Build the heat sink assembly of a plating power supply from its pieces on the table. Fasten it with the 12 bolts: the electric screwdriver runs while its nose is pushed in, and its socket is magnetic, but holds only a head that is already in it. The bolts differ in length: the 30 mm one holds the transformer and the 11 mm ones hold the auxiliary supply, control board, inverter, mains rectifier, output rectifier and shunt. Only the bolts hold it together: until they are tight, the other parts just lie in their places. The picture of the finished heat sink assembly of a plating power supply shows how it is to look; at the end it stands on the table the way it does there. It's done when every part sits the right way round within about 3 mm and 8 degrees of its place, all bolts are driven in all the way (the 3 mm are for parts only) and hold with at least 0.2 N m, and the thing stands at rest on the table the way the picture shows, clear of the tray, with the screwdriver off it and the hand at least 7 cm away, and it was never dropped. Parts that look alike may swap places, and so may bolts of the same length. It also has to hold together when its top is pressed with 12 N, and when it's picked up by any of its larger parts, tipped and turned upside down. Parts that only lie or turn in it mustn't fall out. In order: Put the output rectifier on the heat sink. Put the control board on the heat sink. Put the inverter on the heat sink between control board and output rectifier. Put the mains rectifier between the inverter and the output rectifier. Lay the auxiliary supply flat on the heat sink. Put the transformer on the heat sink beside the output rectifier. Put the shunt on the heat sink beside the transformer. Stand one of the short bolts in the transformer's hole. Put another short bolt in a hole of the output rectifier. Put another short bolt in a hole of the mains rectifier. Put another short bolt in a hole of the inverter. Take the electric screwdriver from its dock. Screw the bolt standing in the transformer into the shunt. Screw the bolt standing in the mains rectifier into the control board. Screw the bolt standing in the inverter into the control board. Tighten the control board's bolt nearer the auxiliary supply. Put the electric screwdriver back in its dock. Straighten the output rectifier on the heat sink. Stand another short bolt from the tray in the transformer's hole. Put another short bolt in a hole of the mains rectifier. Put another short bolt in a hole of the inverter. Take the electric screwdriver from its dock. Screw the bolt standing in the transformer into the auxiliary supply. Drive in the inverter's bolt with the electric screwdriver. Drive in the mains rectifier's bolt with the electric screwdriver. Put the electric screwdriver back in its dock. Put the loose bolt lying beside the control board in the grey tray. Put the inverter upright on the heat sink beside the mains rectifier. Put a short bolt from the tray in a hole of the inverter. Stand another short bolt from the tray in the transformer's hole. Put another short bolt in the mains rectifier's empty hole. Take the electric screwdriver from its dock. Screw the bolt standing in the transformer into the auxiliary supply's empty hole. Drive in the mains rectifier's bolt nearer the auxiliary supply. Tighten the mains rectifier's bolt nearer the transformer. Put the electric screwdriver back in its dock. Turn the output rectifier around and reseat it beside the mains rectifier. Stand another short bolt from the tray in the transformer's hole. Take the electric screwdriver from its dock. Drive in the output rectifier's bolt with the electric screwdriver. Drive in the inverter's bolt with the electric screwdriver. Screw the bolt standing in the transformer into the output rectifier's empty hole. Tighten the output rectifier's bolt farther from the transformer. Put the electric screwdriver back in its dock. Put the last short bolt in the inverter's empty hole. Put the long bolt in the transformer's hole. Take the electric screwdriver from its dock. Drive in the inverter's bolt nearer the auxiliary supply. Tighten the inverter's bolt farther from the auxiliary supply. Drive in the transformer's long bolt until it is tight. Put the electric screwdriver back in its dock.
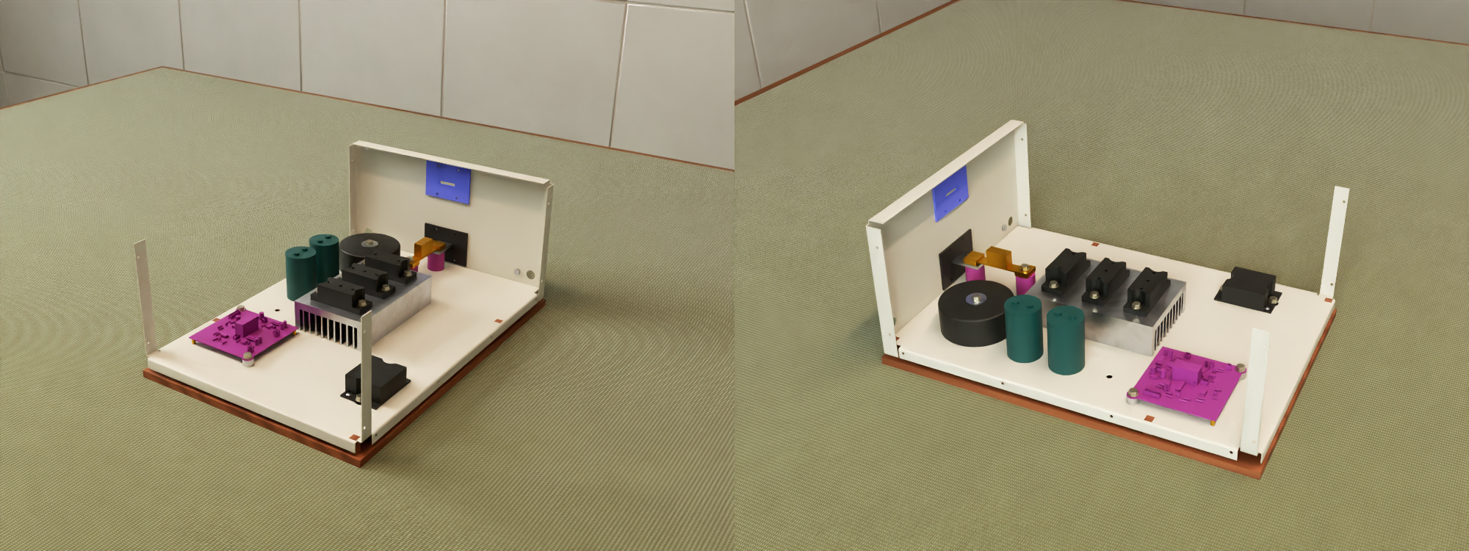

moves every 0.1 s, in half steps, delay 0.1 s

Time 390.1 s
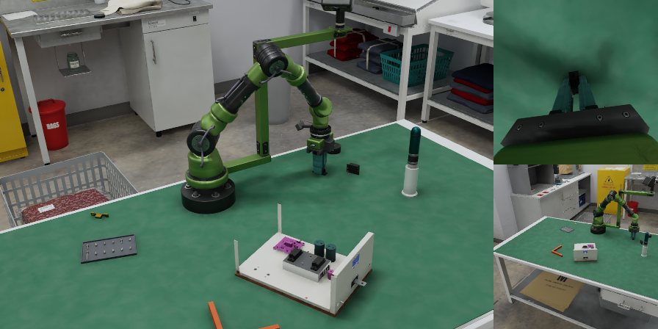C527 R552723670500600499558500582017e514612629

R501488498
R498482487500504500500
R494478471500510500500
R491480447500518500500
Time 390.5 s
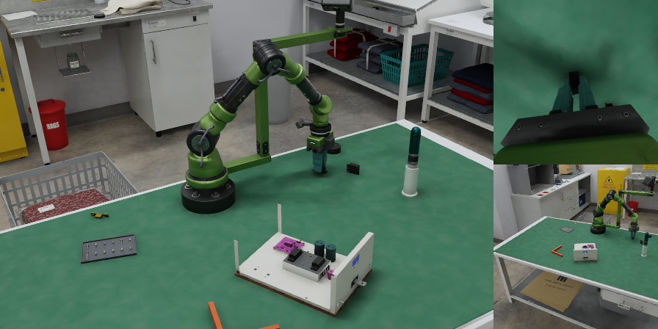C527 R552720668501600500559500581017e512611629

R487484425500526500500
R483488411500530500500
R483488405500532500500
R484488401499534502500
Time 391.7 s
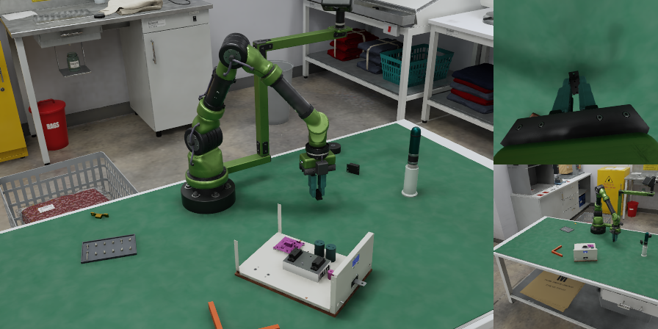C527 R544712612500600500597500523017e489600613

R478496406500528500500
R480494406500528500500
R481492404500528500500
R481492404500528500500
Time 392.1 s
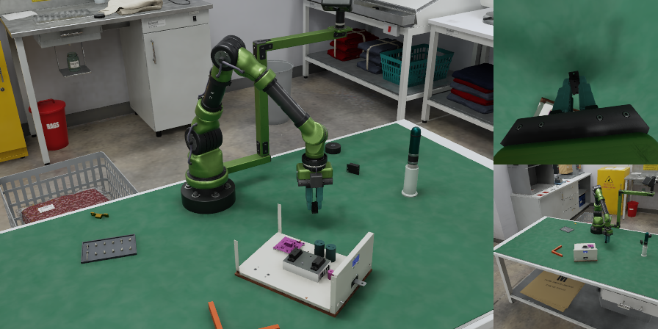C527 R540710592500600500600500502017e485600608

R483490403498530499500
R486490400498532501500
R484492399499532502500
R482490399500532500500
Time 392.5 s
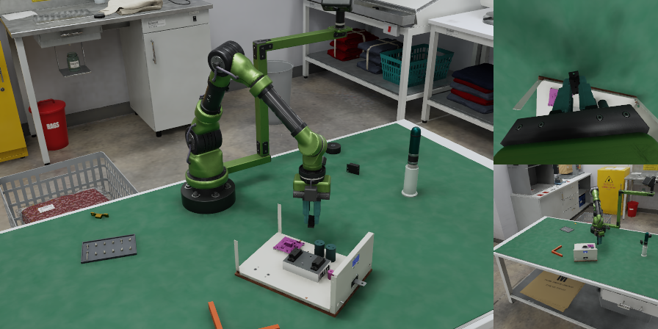C527 R536708570500600500598500479017e484602602

R480490400498534499500
R482490401498534499500e496522459
R483492403500532500500
R485498416500528500500
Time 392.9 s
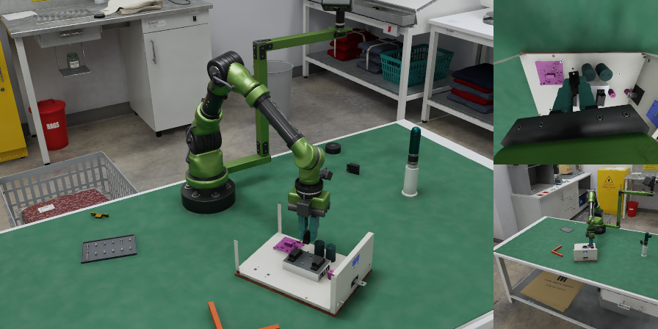C527 R532706549500600500589500455017e484606594

R489506434498522499500
R494514458498514499500
R496522480
R500522494500502500500
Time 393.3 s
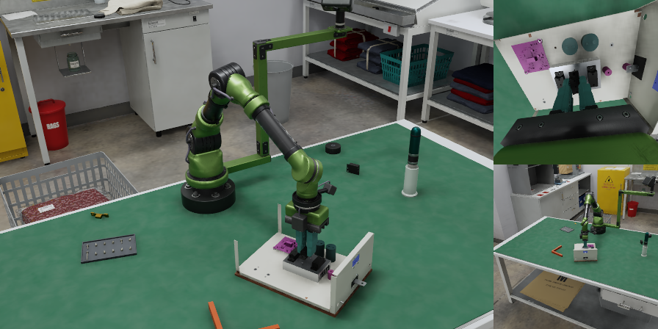C527 R530708537500600500582500443017e485611587

R500516500
hold
hold
R500500500
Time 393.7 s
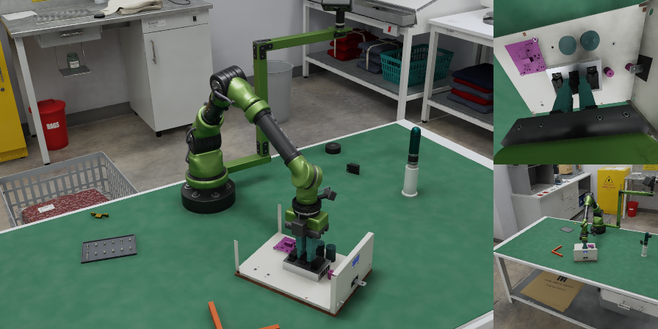C527 R530711536500600500582500443017e485613585

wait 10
R502502501
R502504501
R502504501
hold
hold
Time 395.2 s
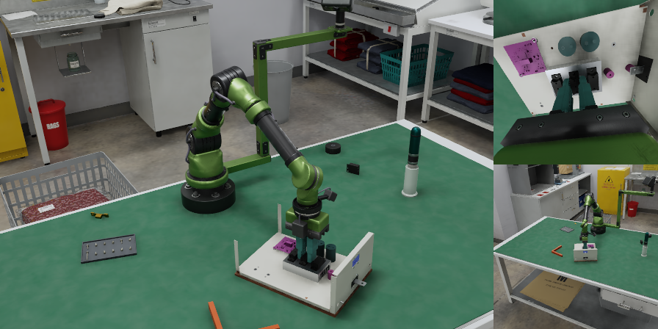C527 R530711537500600500582500443017e486613585

hold
hold
hold
R498500499
R498498499
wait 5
R499502502
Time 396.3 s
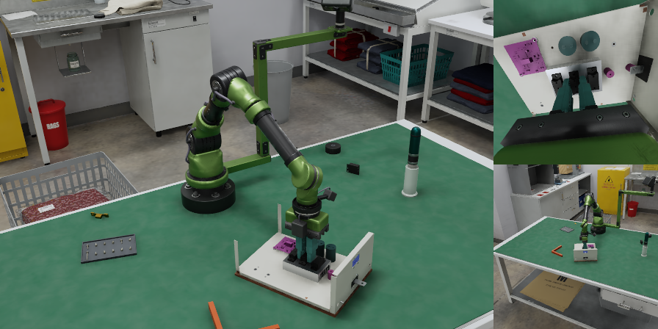C527 R530711537500600500582500443017e485613585

R499504502
R500504500
R500506500
hold
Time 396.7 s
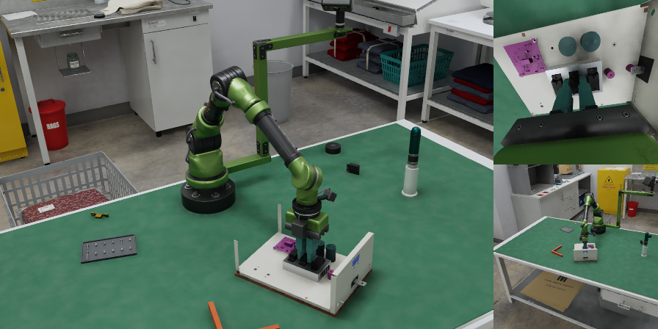C527 R530712537500600500582500443017e485613585

hold
hold
hold
R500502500
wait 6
Re517496513
hold
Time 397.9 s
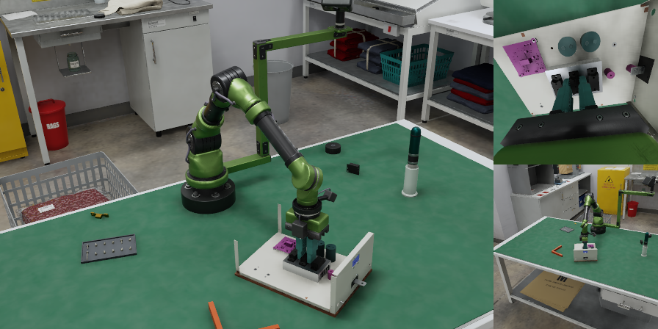C527 R530712537500600500582500443017e486613585

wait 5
R500502500500500500509
hold
R499502502500500500514
R499502502500500500505
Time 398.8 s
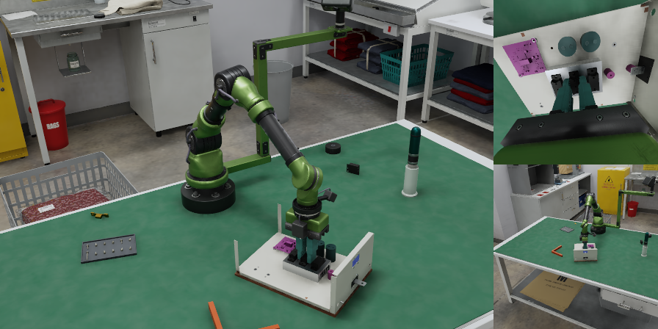C527 R530712537500600500582500443017e488613587

R500500500
R500500500500500500497
hold
hold
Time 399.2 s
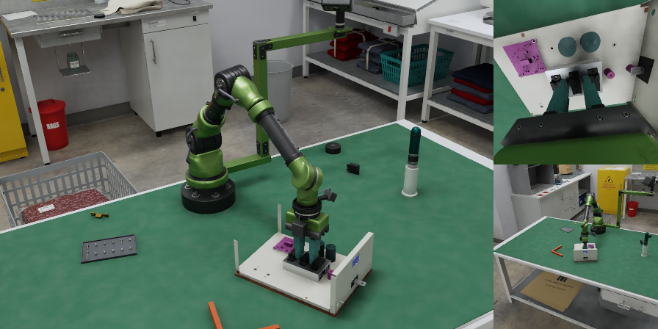C527 R530712537500600499582500443030e488612587

R500500500
R500492500
R500484500500500500497
R500474500
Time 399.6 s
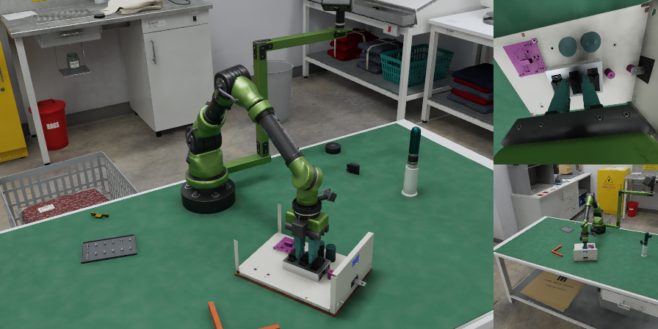C527 R530711537500600500582500443026e488612587

R500470500
R500472500
R498480499500500500517
hold
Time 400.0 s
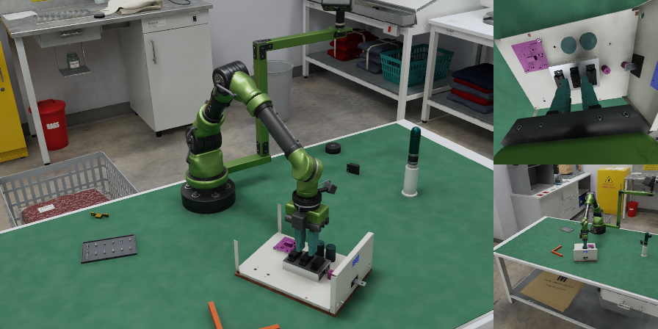C527 R530706537500600499582500443023e487610589

hold
R500500500
hold
hold
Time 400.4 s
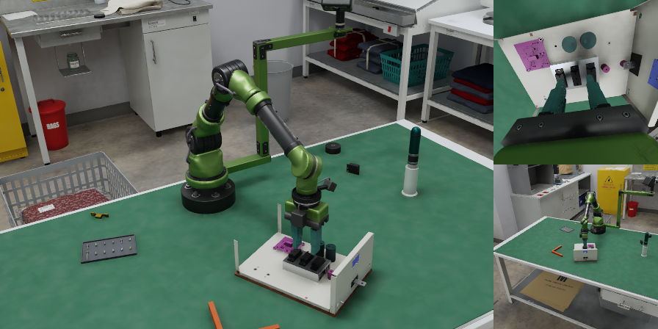C527 R530704537500600499582500443040e486610589

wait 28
R501500502
R505500512
R511500524
R519502548
R527506569499500502509
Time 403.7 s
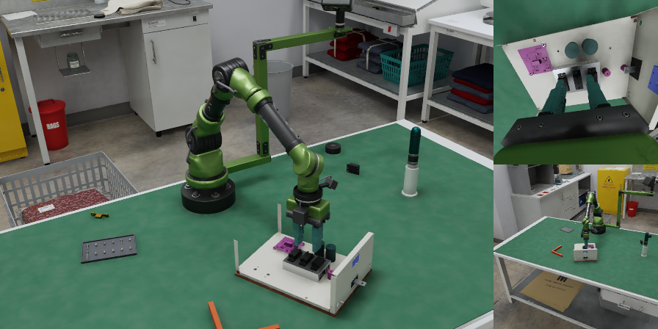C527 R531704540500600499582500443040e487609591

R532506587498500501500
R536504596498500501500
R540502598498500501500
R540504596499500502514
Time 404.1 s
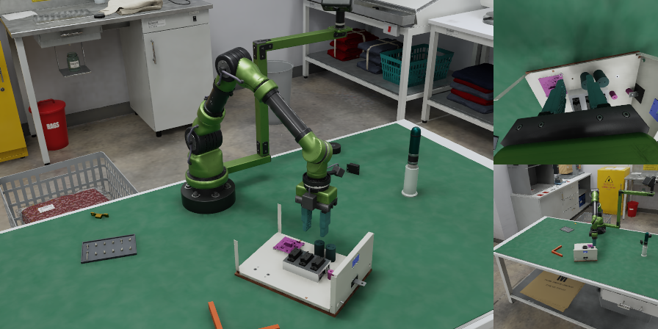C527 R539706559499600498582500443040e489605599

R538506595499500502500
R538506595498500501500
R536506594498500501500
R536506596498500501511
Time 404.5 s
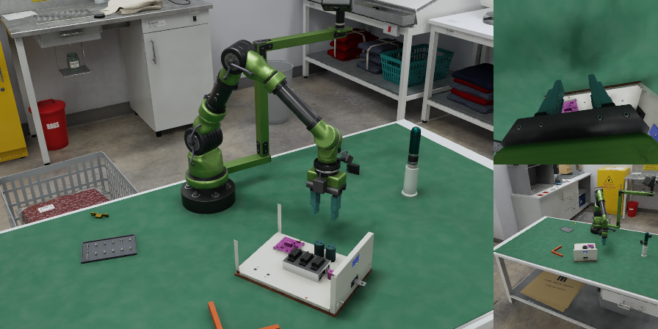C527 R547707580498600496582500443054e492603607

R536506596
R536502594499500502500
R536502594
R541502594498498501505
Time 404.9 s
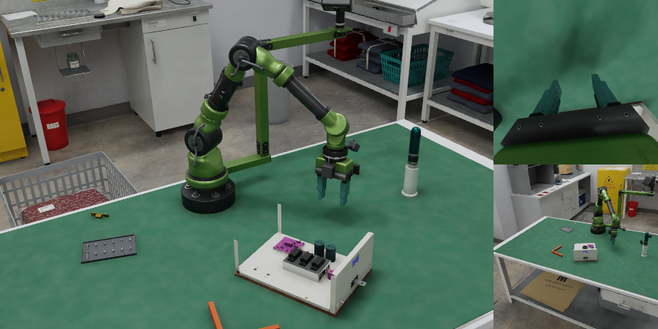C527 R555708600496600495582500443059e496602615

R541504594
R538506595498500501500e532514524
R536508594
R536508594499500502500
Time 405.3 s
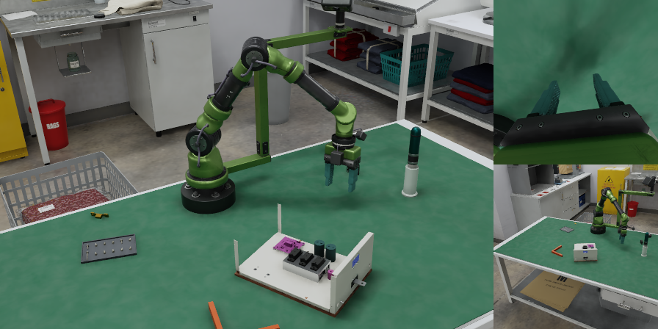C527 R563709621495600493582500443064e502605621

R538506597498500501500
R537506599498500501500e541530525
R538506597e545536509
R539506593499500502500e548542506
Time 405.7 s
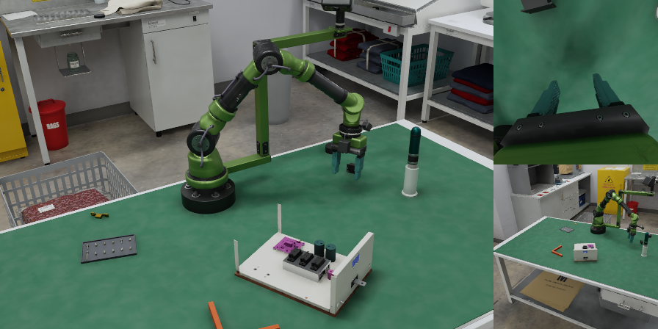C527 R571710642494599491582500443064e511610627

R538504595e551548511
R536504594498500499500e549554517
R534504588498500499500e546554522
R529504576e541554525
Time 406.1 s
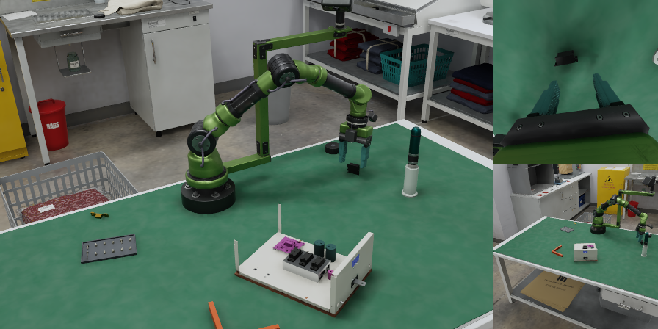C527 R579711662493599490582500443064e521620630

R521504554499500502500e530544517
R513502533
R507502517e509516505
hold
